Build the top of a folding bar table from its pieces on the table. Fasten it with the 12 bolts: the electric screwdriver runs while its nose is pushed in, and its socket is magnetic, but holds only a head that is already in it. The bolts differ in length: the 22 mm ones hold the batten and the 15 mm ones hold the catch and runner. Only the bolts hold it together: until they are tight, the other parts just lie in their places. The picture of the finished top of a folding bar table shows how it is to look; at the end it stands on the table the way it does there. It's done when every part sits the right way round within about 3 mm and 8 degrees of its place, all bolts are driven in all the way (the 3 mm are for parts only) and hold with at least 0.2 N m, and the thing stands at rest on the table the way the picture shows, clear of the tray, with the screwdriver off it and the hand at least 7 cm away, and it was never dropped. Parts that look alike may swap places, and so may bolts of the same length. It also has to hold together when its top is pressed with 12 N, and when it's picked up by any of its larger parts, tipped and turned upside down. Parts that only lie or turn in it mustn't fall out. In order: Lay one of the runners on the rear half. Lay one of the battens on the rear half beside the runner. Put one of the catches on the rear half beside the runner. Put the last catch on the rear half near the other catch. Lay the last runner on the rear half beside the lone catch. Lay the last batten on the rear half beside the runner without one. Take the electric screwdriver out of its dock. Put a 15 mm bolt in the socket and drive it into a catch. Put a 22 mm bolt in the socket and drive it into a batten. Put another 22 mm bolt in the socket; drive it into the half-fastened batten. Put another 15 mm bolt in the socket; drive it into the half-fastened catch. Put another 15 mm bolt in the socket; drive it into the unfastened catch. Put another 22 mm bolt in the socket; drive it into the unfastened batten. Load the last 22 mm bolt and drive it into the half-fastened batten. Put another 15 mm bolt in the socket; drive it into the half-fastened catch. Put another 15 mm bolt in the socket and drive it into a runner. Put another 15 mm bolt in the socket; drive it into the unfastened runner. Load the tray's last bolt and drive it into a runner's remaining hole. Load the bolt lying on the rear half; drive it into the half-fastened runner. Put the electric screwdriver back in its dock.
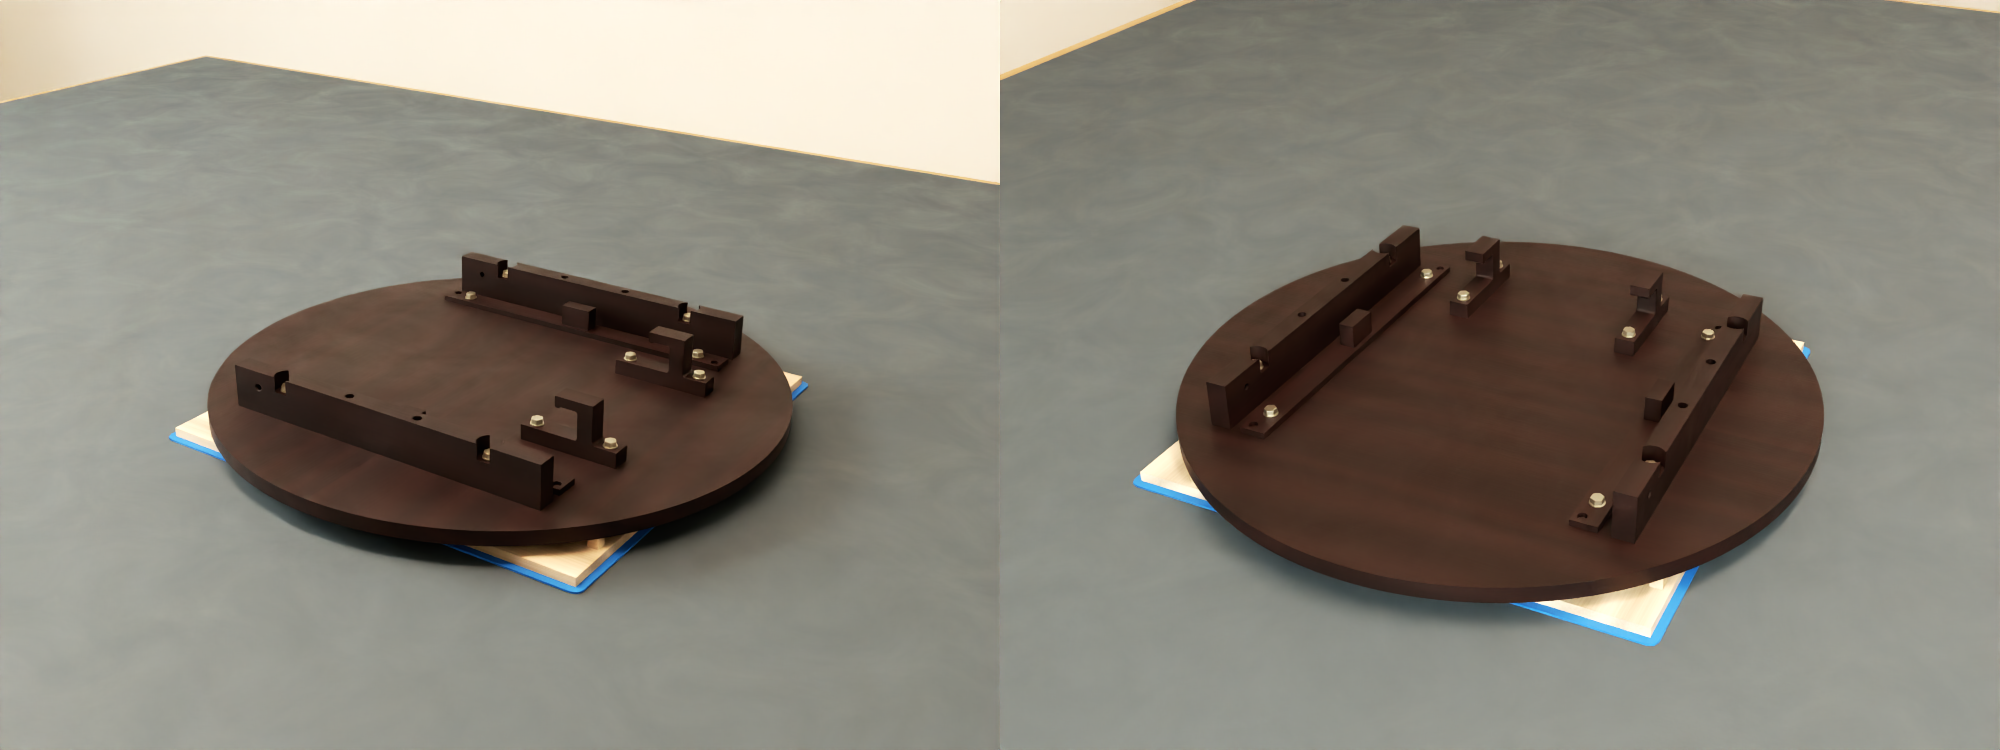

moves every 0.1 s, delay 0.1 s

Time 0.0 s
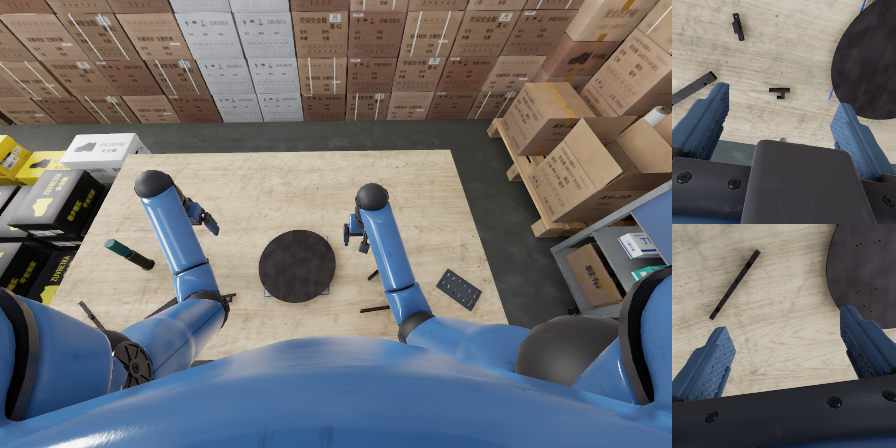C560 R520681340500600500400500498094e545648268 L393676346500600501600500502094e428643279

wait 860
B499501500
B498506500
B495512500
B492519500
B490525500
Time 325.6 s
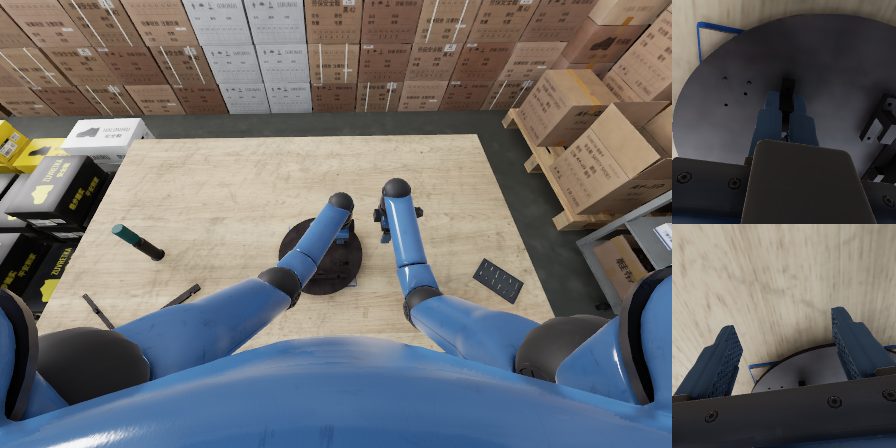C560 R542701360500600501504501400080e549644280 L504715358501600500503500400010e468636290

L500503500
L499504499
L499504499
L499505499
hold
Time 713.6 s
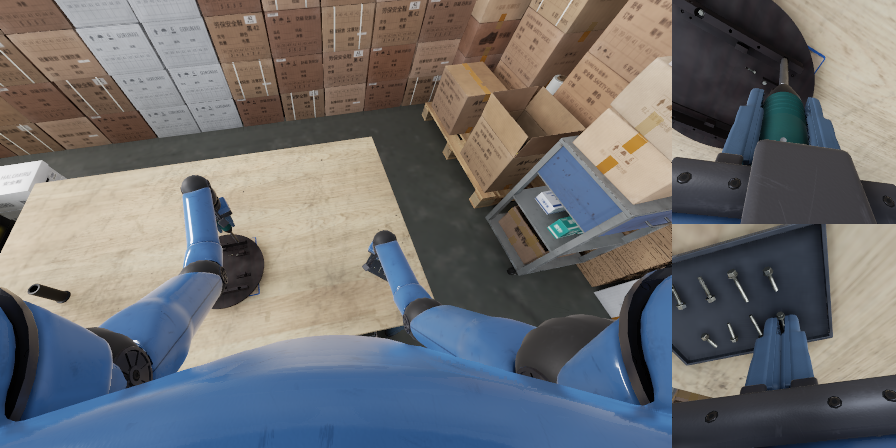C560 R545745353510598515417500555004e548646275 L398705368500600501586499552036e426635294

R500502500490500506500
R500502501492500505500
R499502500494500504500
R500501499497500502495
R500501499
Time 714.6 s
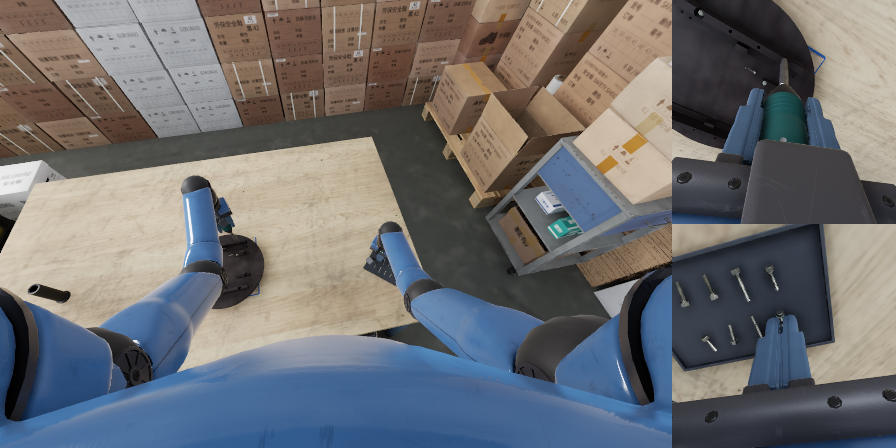C560 R545745352501600502417500555002e550643285 L398705367500600501586499552036e426635294

hold
hold
hold
hold
hold
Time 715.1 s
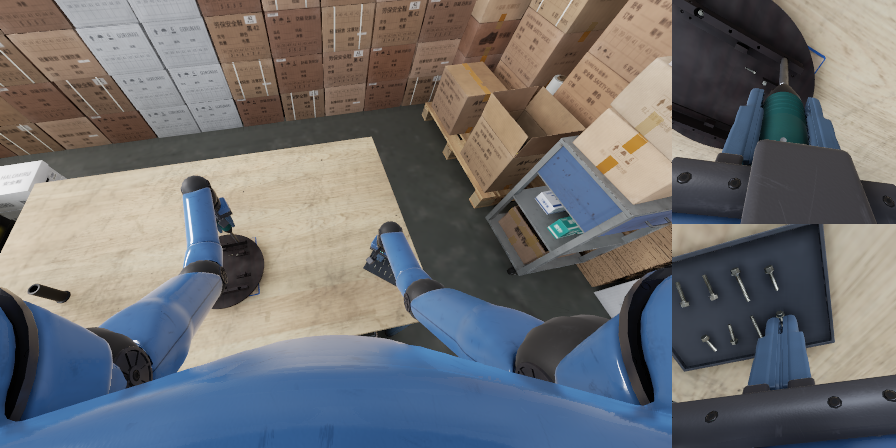C560 R545745352501600502417500555002e550643285 L398705367500600501586499552036e426635294

hold
hold
hold
hold
hold
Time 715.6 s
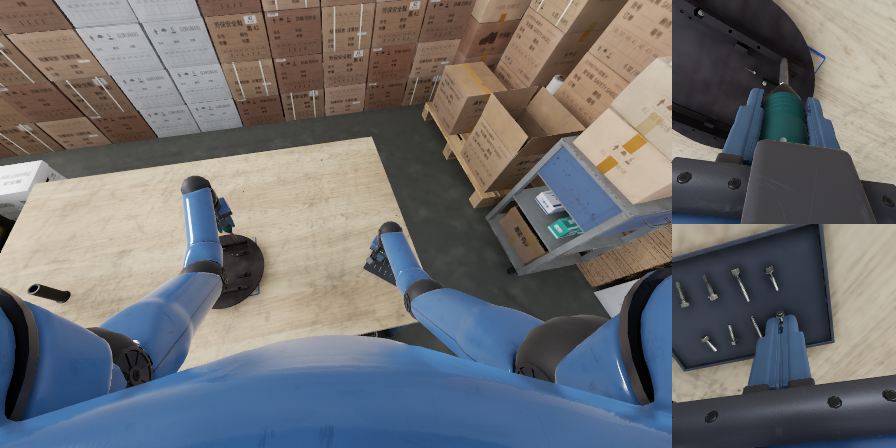C560 R545745352501600502417500555002e550643285 L398705367500600501586499552036e426635294

hold
hold
hold
hold
hold
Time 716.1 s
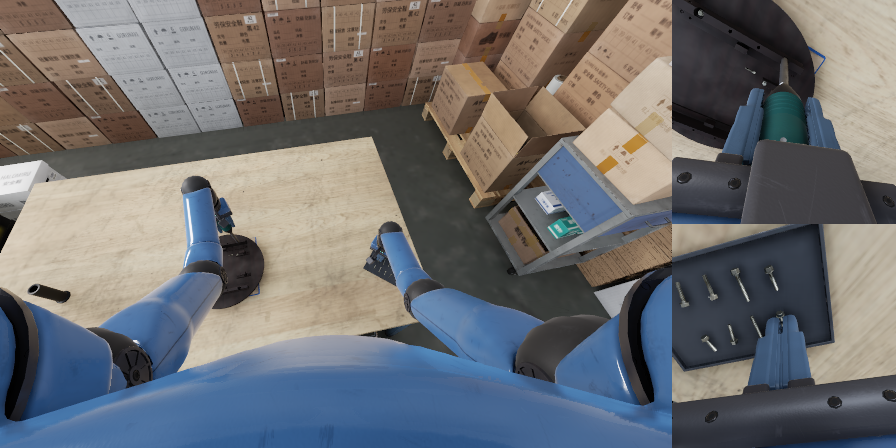C560 R545745352501600502417500555002e550643285 L398706367500600501586499552036e426635294

R499499501
R499497500
R500491500
R500484499
R495481498498503502500
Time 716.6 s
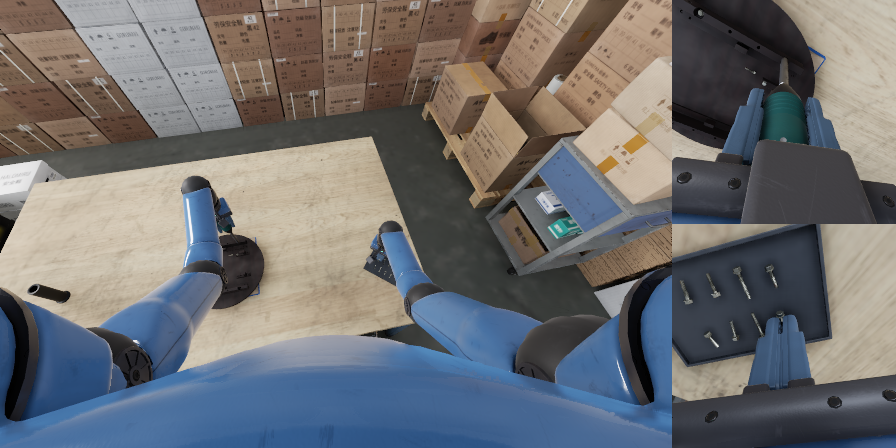C560 R545743352501600502417500555002e550644282 L398706367500600501586499552036e426635293

R488481496495508504500
R477483494491515508500 L500503499
R465486490487521512500
R457488489486525516500 L500504499
R454490488486528518500
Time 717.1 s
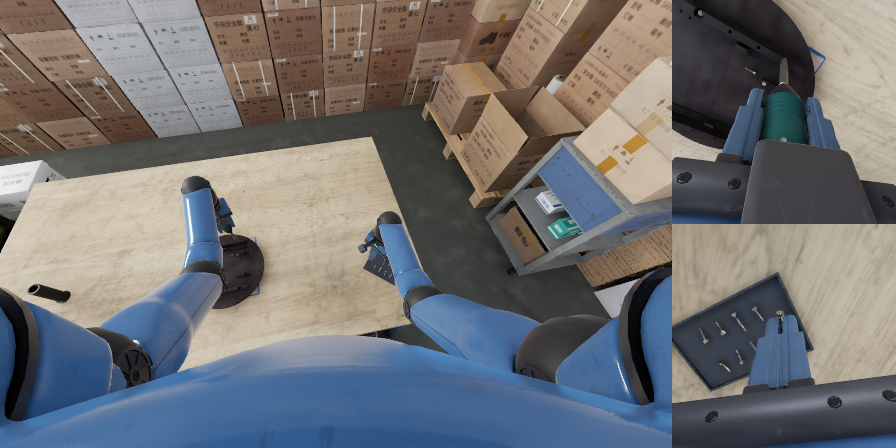C560 R533733349485598489434498575002e549644281 L398706367500600501586499552036e426635293

R453490489488529520500
R452489490490528522500
R454490491492527522500
R458491493494525520500
R467492495496521516500
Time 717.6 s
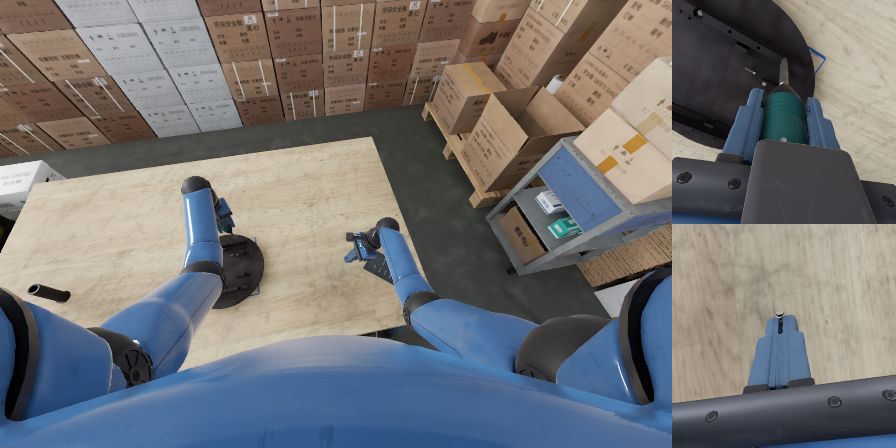C560 R508728343444582489480499598002e549645279 L398706367500600501586499552036e426635294

R479494498499514511500 L501504499
R489497499500507506500
R496499500500503503500
hold
hold
